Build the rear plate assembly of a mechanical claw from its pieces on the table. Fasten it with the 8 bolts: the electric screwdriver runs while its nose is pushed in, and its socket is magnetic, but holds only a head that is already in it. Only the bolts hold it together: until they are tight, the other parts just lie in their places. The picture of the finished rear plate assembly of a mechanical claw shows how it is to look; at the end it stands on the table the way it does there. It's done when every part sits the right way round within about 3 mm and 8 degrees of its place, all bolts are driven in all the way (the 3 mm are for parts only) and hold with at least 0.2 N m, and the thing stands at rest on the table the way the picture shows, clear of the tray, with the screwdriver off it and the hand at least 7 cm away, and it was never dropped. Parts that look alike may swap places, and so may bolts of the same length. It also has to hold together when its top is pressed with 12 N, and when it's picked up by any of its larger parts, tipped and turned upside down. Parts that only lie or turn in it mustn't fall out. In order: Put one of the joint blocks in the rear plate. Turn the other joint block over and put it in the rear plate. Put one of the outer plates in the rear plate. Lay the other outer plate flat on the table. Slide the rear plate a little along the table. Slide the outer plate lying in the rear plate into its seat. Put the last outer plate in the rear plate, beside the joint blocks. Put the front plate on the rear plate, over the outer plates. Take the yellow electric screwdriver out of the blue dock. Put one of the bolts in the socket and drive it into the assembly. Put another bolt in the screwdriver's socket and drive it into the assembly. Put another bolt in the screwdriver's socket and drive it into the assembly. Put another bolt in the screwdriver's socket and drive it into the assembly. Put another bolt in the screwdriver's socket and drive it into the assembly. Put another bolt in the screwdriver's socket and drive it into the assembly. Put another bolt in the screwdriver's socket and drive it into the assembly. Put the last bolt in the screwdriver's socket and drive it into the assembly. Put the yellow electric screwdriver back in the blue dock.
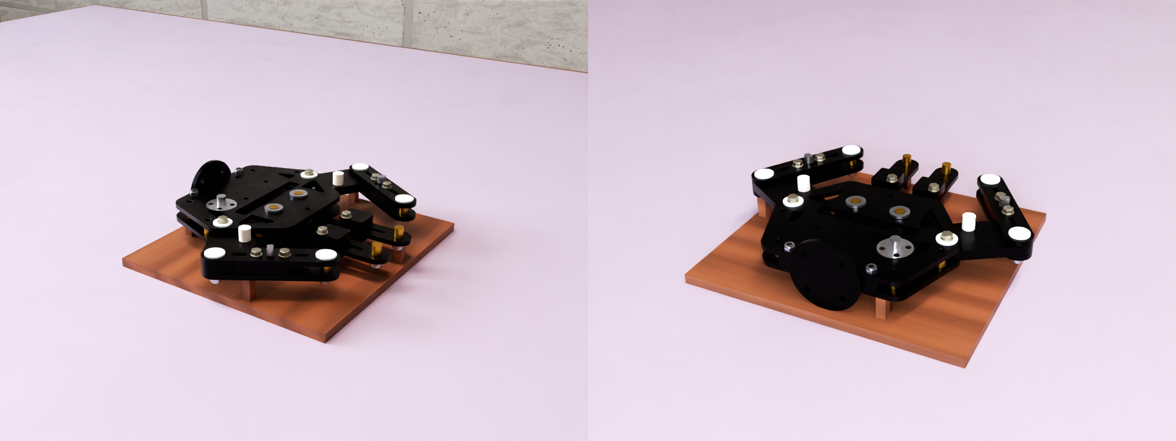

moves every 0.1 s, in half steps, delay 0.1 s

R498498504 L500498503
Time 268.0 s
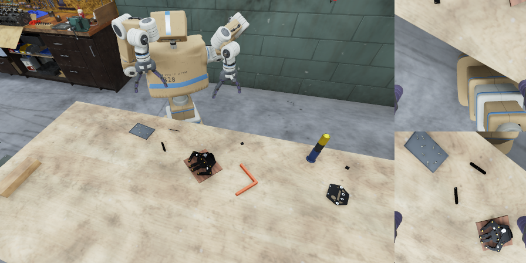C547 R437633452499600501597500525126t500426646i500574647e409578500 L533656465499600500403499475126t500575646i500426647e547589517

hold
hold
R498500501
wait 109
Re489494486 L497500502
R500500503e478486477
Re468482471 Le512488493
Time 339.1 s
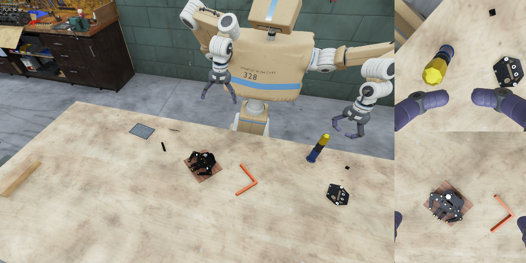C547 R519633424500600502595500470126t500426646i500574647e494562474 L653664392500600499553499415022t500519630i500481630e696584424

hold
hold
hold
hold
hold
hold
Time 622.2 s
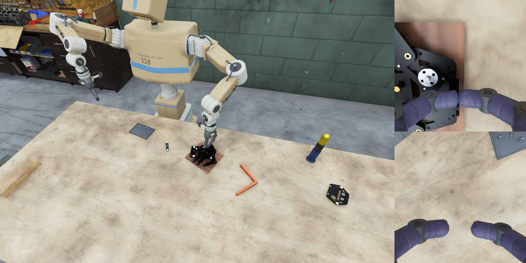C547 R346664475501600501561500420021t500481630i500519631e320579521 L510719426501600500562499579000t500506629i500492628e542622458

hold
Lt500506501i500493503
Lt500506501i500491504
Lt500505501i500489505
Li500489505
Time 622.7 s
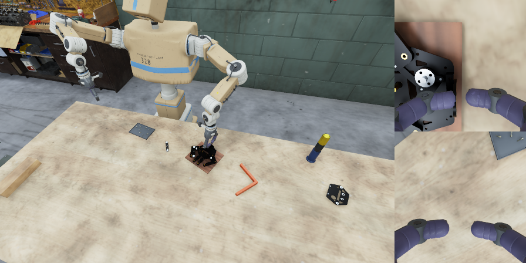C547 R346664475501600501561500420021t500481630i500519631e320579521 L510719426501600501561499579010t500515630i500488627e542622459

Li500488506
Lt500501500i500488506
L498492501t500501500i500495503
L498476501i500503499
L498458501t500502500i500504498e502476499
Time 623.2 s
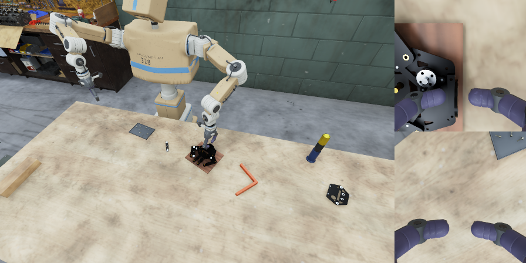C547 R346664475501600501561500420021t500481630i500519631e320579521 L510719426501600501562499579022t500517630i500478633e542622459

L498444501
L501442504t500502500
L499452506
L498470504
hold
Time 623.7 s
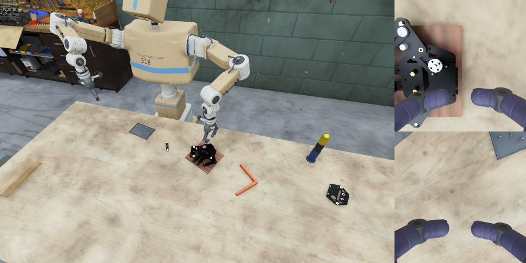C547 R346664475501600501561500420021t500481630i500519631e320579521 L509707426501600500562500579021t500519630i500481631e545615460

L500494503
hold
hold
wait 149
L497498500500504500500t500499500i500502499
L486498495500518500500i500501500
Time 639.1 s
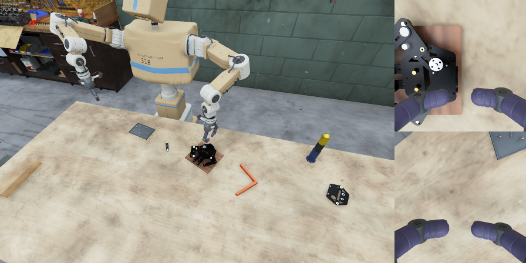C547 R346664475501600501561500420021t500481630i500519631e320579521 L509706426501600501563499578021t500519630i500482631e544615460

L472498489500534500500
L451500482500552500500t500498499i500504498
L439502476500564500500t500496498i500508496
L437502472499570498500t500493497i500511495e430492467
Re502500496 L437504472498572501500t500496499i500506498
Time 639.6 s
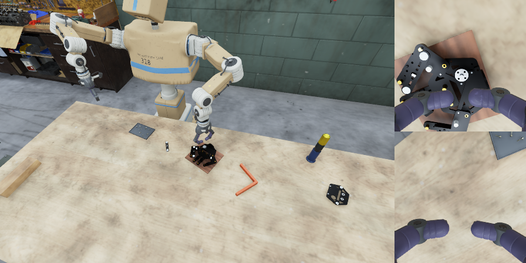C547 R346664475501600501561500420021t500481630i500519631e320579521 L497707420501600500591499541008t500514628i500489627e532614453

L438508471498574501500t500495499i500506498
L442512473498566501500t500503503i500493504
L465528486499540498500i500493504
L482530496500518500500
L496520501498506501500
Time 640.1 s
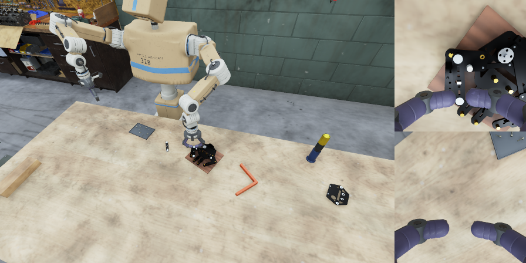C547 R346664475501600501561500420021t500481630i500519631e320579521 L484713414501600500600499496012t500515630i500486630e518615448

hold
hold
hold
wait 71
L500500503t500499500
L500510503500498500500
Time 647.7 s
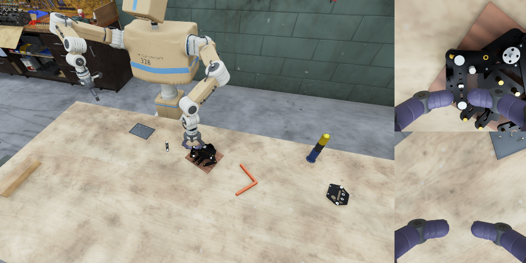C547 R346664475501600501561500420021t500481630i500519631e320579521 L484713414500600499600499495013t500515630i500486630e518616448

L500520500
L500522500500498500500
L501518502500498500500
L500510503
hold
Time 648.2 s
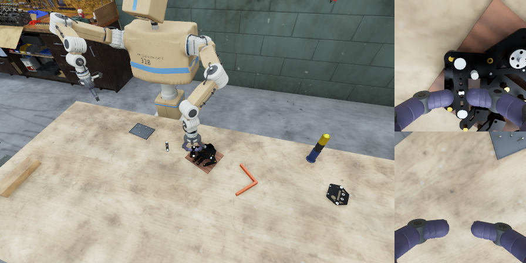C547 R346664475501600501561500420021t500481630i500519631e320579521 L484718414501600500600499497012t500514630i500486630e517619448

hold
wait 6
Lt500498499i500503499
Lt500496497i500506497
Lt500496498i500507497
Li500503499
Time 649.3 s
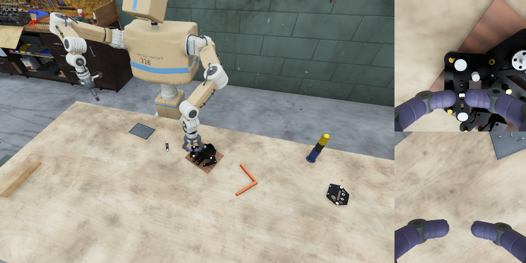C547 R346664475501600501561500420021t500481630i500519631e320579521 L484719414500600500600499497004t500511628i500490628e516619448

Lt500498500i500503500
Lt500497500i500503500
Li500503499
Lt500497499i500504499
Lt500496498
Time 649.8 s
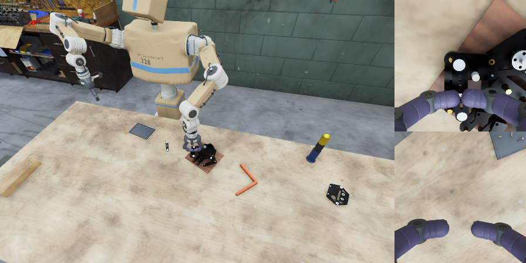C547 R346664475501600501561500420021t500481630i500519631e320579521 L484719414501600500600499497001t500509629i500492629e516619448

Li500505498
hold
hold
hold
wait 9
L501496502
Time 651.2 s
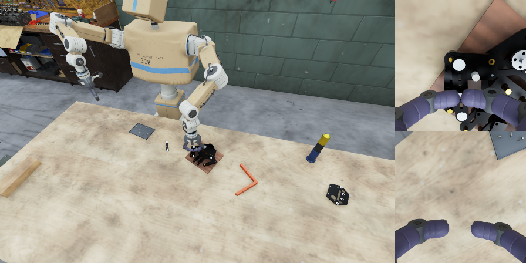C547 R346664475501600501561500420021t500481630i500519631e320579521 L484719414500600500600499497001t500509629i500492629e516619448

L501494502
L501492502t500496498
L501490504
L501490504i500506497
hold
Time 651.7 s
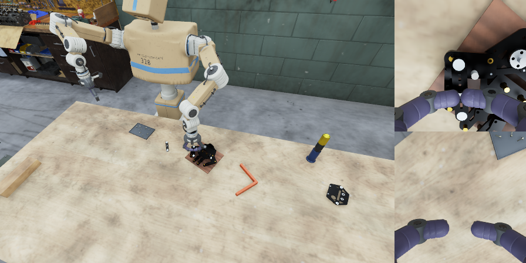C547 R346664475501600501561500420021t500481630i500519631e320579521 L484718414500600500600500497000t500509629i500492629e517619448

L501496502
hold
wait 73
L498496504500502500500
L492496506500508500500
L489498508500514500500
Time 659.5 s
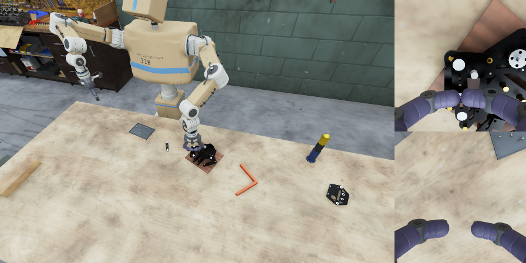C547 R346664475501600501561500420021t500481630i500519631e320579521 L484717414500600500600500496000t500509629i500492629e517618448

L487498510500516500500
L490496507500512500500
hold
hold
L500498503
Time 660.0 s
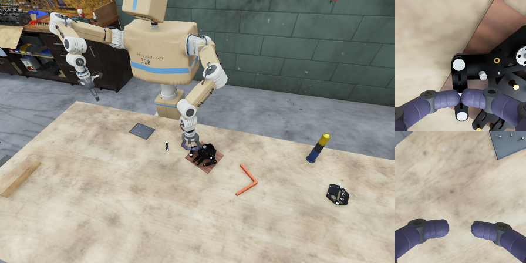C547 R346664475501600501561500420021t500481630i500519631e320579521 L482717415501600500599499486000t500509629i500492629e515618448

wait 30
Lt500495497
hold
hold
Li500506497
hold
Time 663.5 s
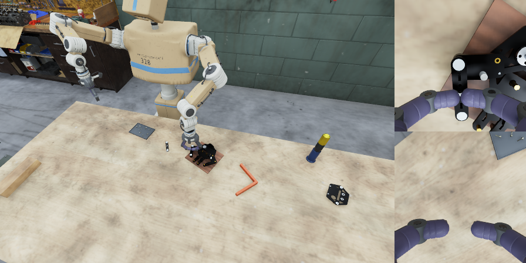C547 R346664475501600501561500420021t500481630i500519631e320579521 L481718415500600500599500486000t500509630i500492629e515618448

hold
hold
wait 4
L500498503
L500500503502502499500
L501500502
